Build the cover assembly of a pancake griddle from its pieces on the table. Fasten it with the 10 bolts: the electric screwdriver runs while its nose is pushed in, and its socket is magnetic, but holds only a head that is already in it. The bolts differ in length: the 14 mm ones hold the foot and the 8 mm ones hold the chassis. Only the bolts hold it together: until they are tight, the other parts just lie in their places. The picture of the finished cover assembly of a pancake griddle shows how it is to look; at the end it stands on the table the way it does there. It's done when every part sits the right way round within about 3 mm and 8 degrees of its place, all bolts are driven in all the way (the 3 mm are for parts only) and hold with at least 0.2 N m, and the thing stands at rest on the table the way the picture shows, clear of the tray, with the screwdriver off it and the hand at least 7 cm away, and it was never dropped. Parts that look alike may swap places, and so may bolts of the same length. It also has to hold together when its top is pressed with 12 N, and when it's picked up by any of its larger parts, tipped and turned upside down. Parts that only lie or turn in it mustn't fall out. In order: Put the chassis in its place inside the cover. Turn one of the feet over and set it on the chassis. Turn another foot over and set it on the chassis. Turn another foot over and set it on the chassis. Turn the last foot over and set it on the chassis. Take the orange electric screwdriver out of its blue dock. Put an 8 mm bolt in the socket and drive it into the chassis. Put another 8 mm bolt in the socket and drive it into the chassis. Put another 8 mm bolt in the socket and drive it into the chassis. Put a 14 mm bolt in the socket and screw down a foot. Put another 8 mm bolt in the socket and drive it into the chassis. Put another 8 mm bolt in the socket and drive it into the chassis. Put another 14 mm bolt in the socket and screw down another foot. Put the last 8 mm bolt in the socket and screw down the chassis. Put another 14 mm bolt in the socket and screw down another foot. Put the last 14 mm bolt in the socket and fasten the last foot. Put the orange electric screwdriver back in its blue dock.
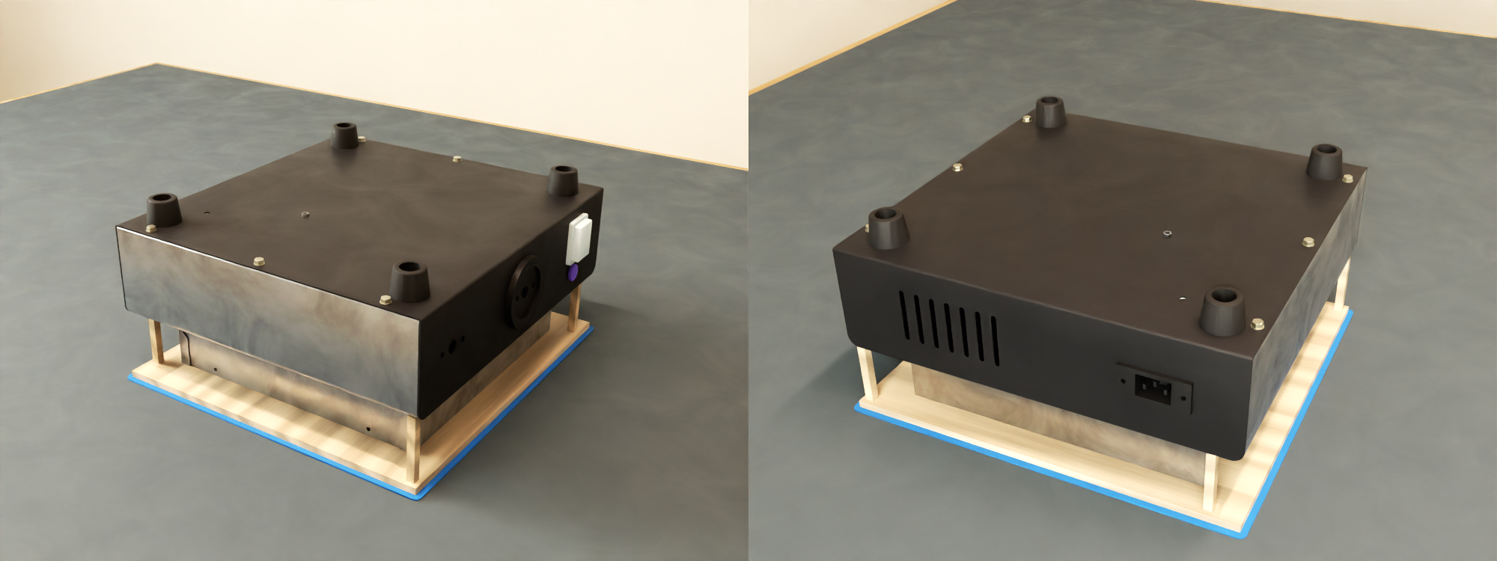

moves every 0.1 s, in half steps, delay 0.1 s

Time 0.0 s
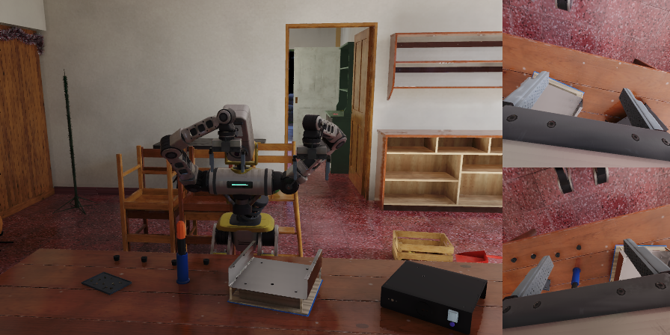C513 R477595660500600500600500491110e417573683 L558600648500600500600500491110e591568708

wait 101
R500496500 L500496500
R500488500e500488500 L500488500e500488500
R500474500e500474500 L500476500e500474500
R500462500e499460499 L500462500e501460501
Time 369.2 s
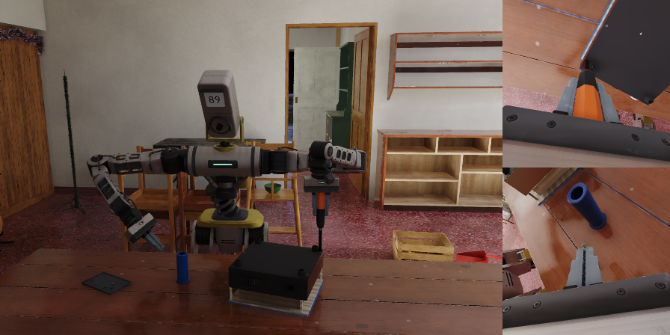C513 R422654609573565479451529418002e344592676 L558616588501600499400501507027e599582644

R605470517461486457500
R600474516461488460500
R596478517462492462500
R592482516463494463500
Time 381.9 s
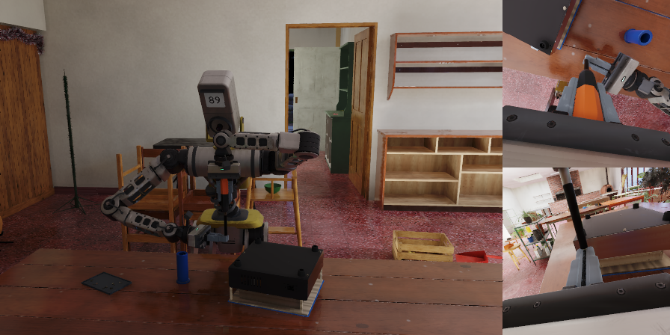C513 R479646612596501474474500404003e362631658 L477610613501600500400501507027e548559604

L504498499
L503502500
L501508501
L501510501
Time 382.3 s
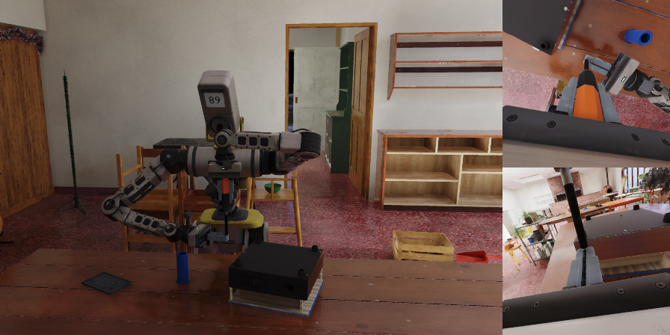C513 R479645612597500474474499403003e362631658 L478609613500600500400500507027e549559604

L500512500
L500512500
hold
L500506500
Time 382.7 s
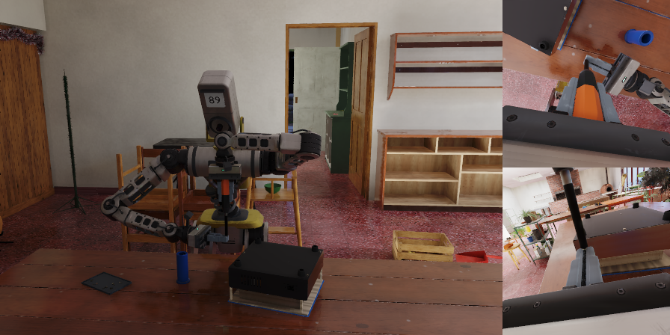C513 R479646612596502474474500404003e362631658 L478611613500600500400500507027e549560604

L500502500
L500500500
L500496500
R500496500 L500496500
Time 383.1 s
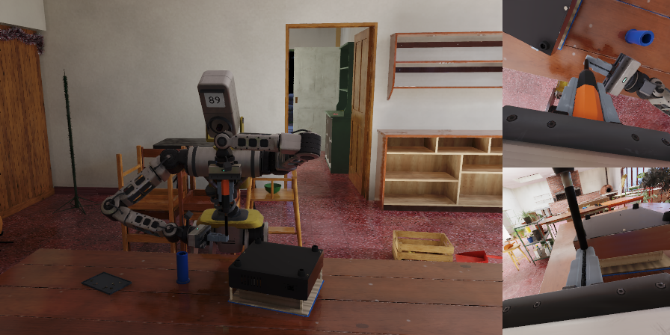C513 R479646612596501474474499404003e362631658 L478611613501600500400501506027e549560604

L500498500
hold
hold
hold
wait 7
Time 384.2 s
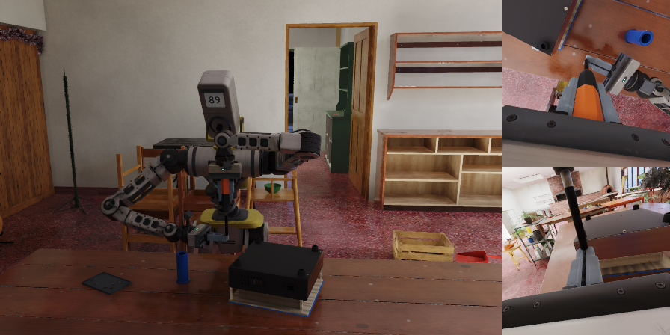C513 R479645612597500474474499403003e362631658 L478610613500600500400500507027e549560604

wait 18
R500500500500500500514
R500500500500500500505
R500500500500500500497
R500500500500500500503
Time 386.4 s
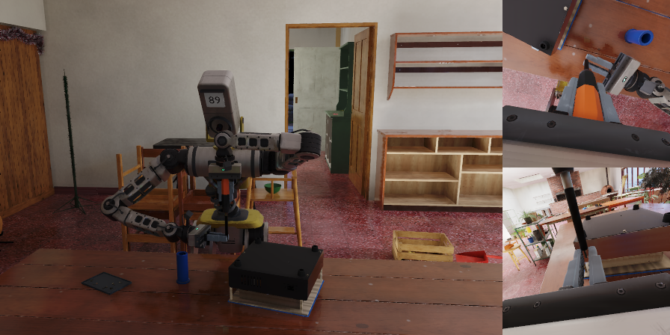C513 R479645612597500474474499403009e362631658 L478610613500600500400500507027e549560604

R500500500500500500503 L500498500
hold
L500494500
L499492501
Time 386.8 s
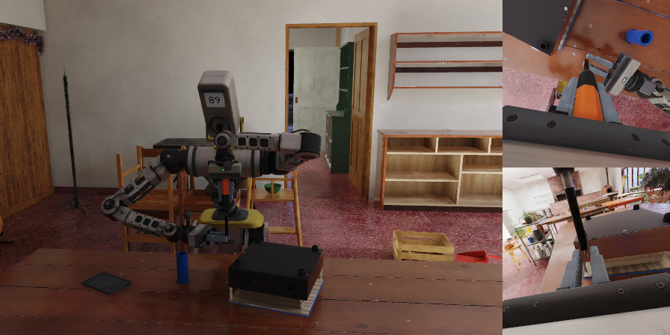C513 R479645612597500474474499403014e362631658 L478610613500600500400500507027e549560604

L501484499
L506474492
R496498501 L516468482
R482496504 L533470465
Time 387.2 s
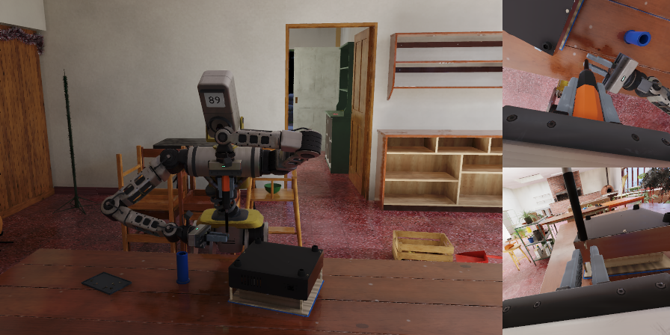C513 R479645612597500474474499403014e362631658 L479606612500600500400500507027e549558605

R463494505503500500500 L548476449
R445490507513500501500 L558488437
R435486503528502503500 L564496431
R435480494548504506500 L567500428
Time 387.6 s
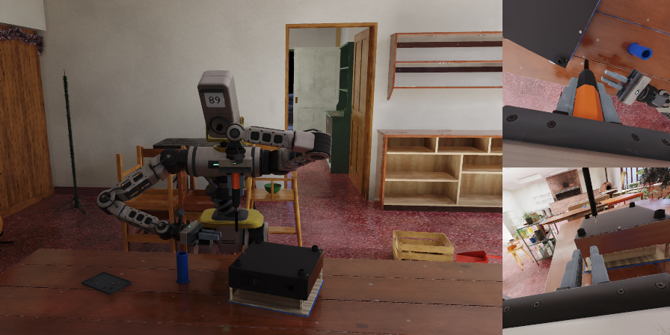C513 R470644613596503474474506404014e357626661 L489603600500600500400500507027e558560607

R441482486561506510497 L567500428
R449488480564510510509 L563502432
R453494479564512510500e482424493 L557502438
R455498480561514510500 L554502444e524506513
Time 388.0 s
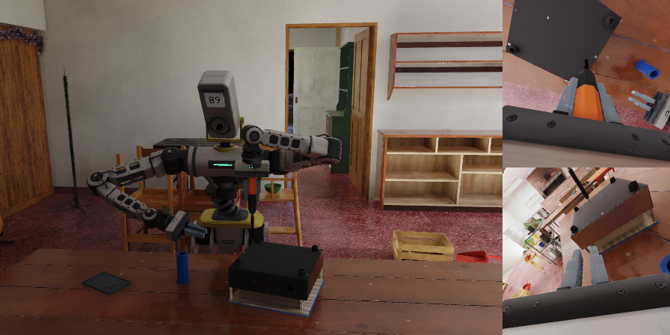C513 R458641610594521473467543416013e349606660 L503603585500600501400500507027e567565610

R455502480561516510500e490440501 L551500447
R453502479561520510497 L553498445
R451506479562524512496 L558498442
R448508476564528510509 L561498437
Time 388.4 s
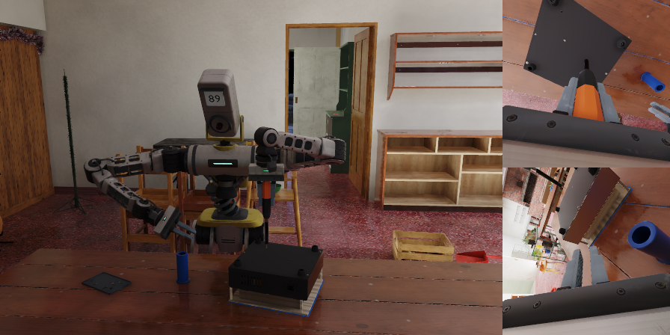C513 R448641606588539475453571447013e347592660 L514603573500600500400500507027e572567612

R445510476565532512500 L563500432
R444512477565536514500e501464501 L561502428
R442514479564540516497e499482507 L560500430
R439516481564544516500e497496508 L557500435
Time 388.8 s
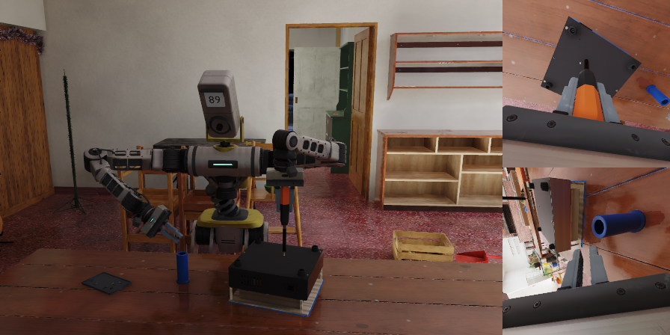C513 R437643602580556477441580490012e346582660 L526604560500600501400500507027e572569612

R441516483561548516500e499500504 L547504445
R439518481556552517509e500508500 L536512456
R441518477554554517500e501506493 L523510472
R439520476551556517497 L511504483
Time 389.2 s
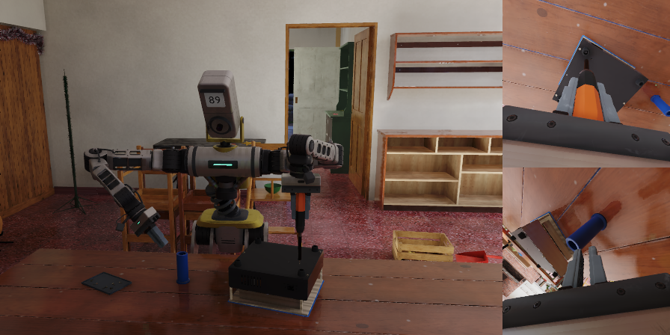C513 R423647597563576481440562551011e346582662 L538605548500600501400500507027e569570610

R439522476548558520500 L504504493
R436522476545560520505e507492476
R438526477541562521500
R441532480537564523500
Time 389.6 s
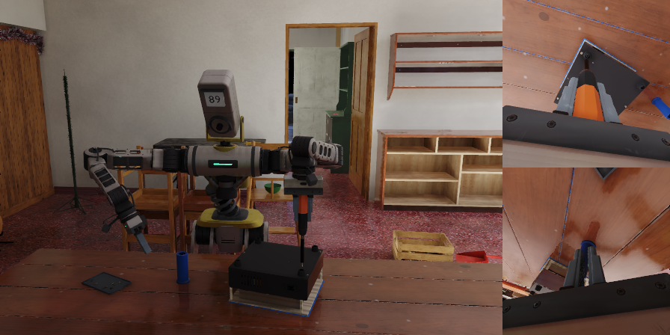C513 R409652592544589487465530588008e347581657 L539606546501600500400501507027e568570609

R442532481532566524500e511498472
R441532480528568523500
R439534478524568524500
R439538478523568526500
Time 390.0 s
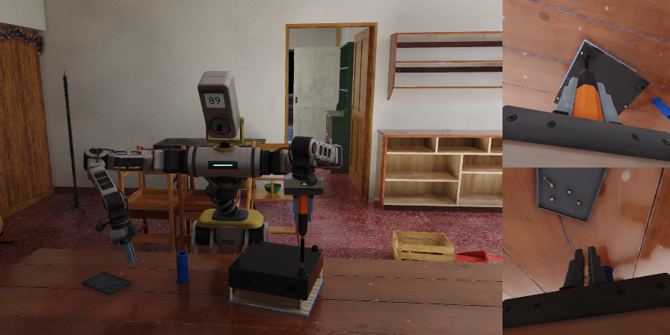C513 R398658588526596492503508600008e350580651 L539607546501600500400501507027e568570609

R441548483518566527500e516514465
R446548486513558524500
R463540491508544517500
R480526494503528511500
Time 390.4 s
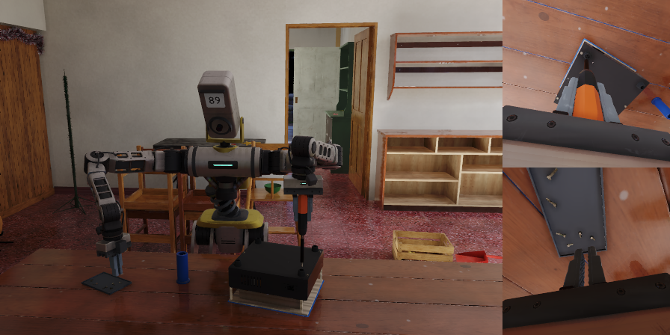C513 R386667584505600498548499588008e353582644 L538606546501600500400501507027e568570609

R493512499500512506500
R499504501
R499500501
hold
hold
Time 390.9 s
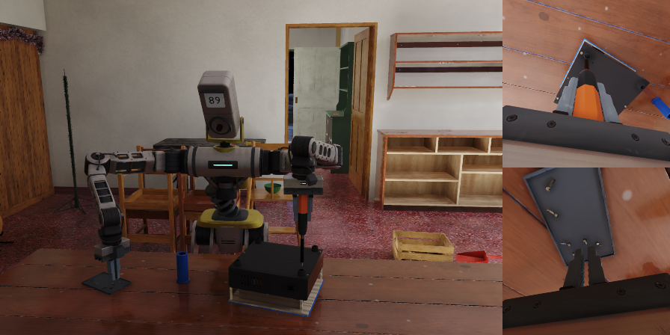C513 R383671584500600500558500581008e354583641 L538606546501600500400501507027e568570609

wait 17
R500502500
R501506499500498500500 L499500496
R501512499 L499506493
R503516500503496500500 L497512494
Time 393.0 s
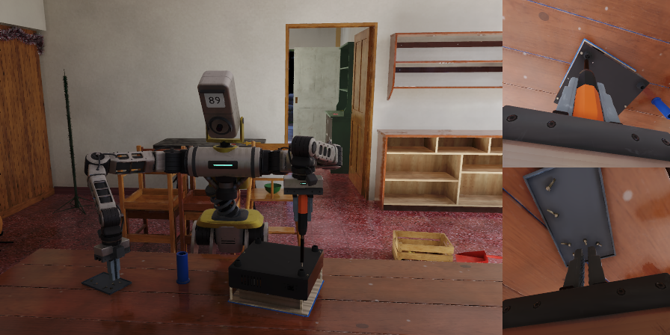C513 R383671584500600500558500582008e354583641 L538606546501600500400501507027e568570609

R501518501 L497514497
R500516500500498500500 L499512499
R499516499 L499510499
R500516500 L499508499
